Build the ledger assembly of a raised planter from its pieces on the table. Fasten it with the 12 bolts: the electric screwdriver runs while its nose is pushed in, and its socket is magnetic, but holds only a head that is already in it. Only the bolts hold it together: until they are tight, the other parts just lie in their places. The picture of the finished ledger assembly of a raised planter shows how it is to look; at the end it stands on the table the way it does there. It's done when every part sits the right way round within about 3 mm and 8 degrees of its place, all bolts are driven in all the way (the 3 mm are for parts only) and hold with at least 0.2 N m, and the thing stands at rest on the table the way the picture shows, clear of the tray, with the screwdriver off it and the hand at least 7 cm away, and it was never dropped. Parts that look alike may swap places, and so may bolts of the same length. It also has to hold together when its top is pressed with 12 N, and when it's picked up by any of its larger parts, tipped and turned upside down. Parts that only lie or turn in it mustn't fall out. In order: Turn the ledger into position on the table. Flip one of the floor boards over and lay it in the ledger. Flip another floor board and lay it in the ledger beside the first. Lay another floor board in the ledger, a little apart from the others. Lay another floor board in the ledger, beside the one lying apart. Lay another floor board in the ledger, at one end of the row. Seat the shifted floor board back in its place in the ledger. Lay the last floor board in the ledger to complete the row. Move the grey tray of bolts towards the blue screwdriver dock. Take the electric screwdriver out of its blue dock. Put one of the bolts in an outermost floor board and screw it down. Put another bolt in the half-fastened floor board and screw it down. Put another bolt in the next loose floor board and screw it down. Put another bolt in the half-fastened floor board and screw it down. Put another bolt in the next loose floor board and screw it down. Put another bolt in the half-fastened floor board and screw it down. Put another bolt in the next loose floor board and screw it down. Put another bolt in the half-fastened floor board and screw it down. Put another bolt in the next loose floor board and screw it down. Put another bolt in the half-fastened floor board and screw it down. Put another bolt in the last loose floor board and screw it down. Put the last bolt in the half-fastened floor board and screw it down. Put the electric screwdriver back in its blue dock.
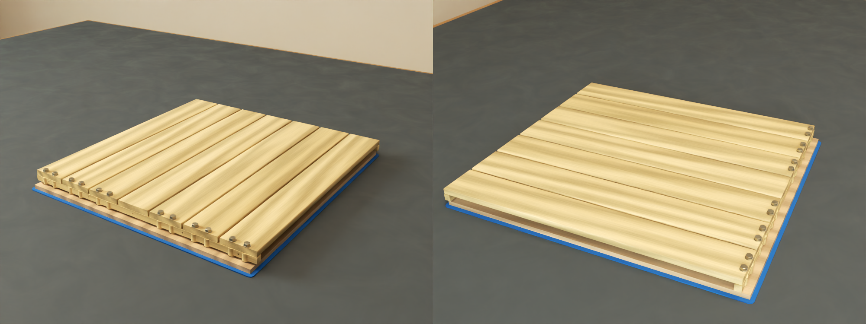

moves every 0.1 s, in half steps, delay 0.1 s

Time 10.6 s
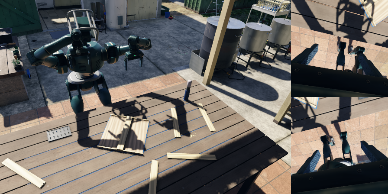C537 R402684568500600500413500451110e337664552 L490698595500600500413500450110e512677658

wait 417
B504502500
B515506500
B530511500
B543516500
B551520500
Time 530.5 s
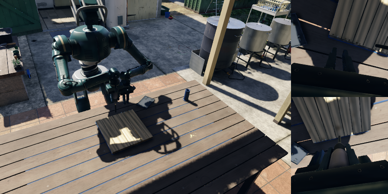C537 R464734541500600499413500451034e395689512 L481758565502597475420487441017e518715643

R533512526 L577510564540482548500
R516506512 L577512564543482545505
L577512564546482545503
R500498500 L577514561547484541500
L575518560548486539500
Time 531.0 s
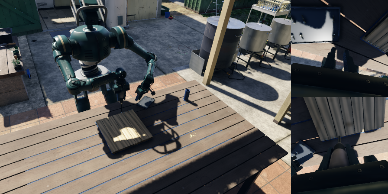C537 R472737547501600499413500451034e403691517 L502761582462592509439482423020e525706652

L571520556546490535500e508496457
L561518548542492528500e514488451
L549514538533494520500
L533510526521496513500e506490466
L517506514512498505500
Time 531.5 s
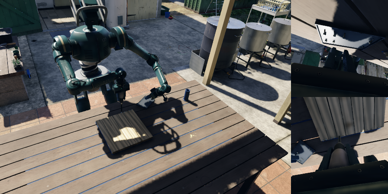C537 R472737547501600499413500451034e403691517 L519765595436569534451497413020e527704642

hold
L502502501
L500500500500500500500
hold
L500500500
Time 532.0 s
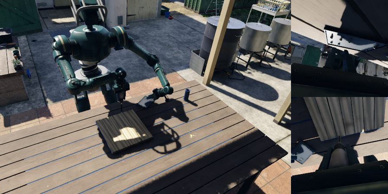C537 R472737547501600499413500451034e403691517 L522766597434565537451500413020e528703639

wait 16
R499500502 L499502502
R499504504 L493504505500500500495
R498510506 L488510511500502500500e503496508
R496512507500498500500 L483514514
R496510505 L483516514
R499506502 L483516514
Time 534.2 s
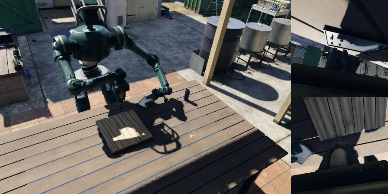C537 R472739548501600499413500450034e403692517 L519768598434565538451500413015e528703641

R500504500 L488514511
L493510505500500500503
L496506502
L499502502500502500497
hold
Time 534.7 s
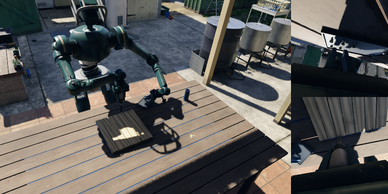C537 R472740549501600499413500450034e403692517 L517771601434565538451500413018e527704643

L501500498500500500500
hold
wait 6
R500500500
R499502502
hold
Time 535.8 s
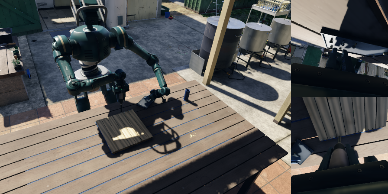C537 R472740549501600499413500450034e403692517 L517771600434565538450500413014e527704643

R500502500
R500502497
R498502496
R500502497
R501502498
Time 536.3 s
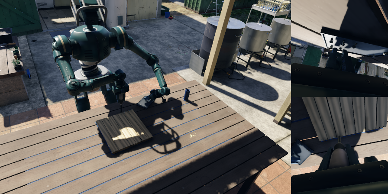C537 R471740548501600499413501450034e402693517 L517771601434565538450500413014e527704643

R502502501
R502502504
hold
R499500504
R497500503
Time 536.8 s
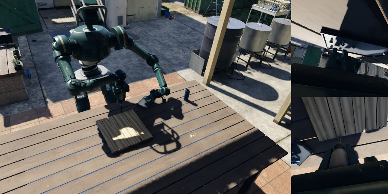C537 R472741549500600499413500450034e403693518 L517771601434565538450500413014e527704643

R496500502
R496502499
R497502497
R500502497
R501500498
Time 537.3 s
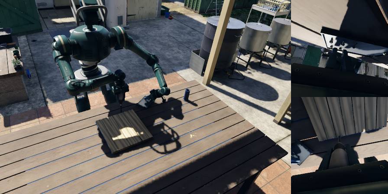C537 R471741548501600499413501450034e402693517 L517771601434565538450500413014e527704643

hold
R502502501
hold
hold
hold
